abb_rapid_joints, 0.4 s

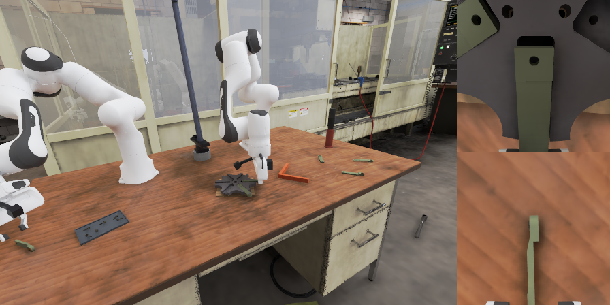R joints 55 -50 -119 134 -53 36 -66, 355 -746 59, 20 17 -97, 66 -75 0, 34. L joints 68 29 -27 137 43 17 64, 466 82 37, 6 -4 -100, -87 48 -7, 17. Camera 1143 -393 473, -84 42 -35, 47 88 -6
T_ROB_R: MoveAbsJ [55.0,-49.6,-119.1,134.0,-52.9,36.3,-65.6], vmax, fine, tool0;
T_ROB_R: g_MoveTo 33.8;
T_ROB_L: MoveAbsJ [67.7,29.3,-26.6,136.7,43.4,17.3,63.9], vmax, fine, tool0;
T_ROB_L: g_MoveTo 17.5;

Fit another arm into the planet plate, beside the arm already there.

T_ROB_L: MoveAbsJ [67.9,29.3,-26.7,136.8,43.4,17.6,64.2], vmax, fine, tool0;
T_ROB_L: g_MoveTo 0.3;
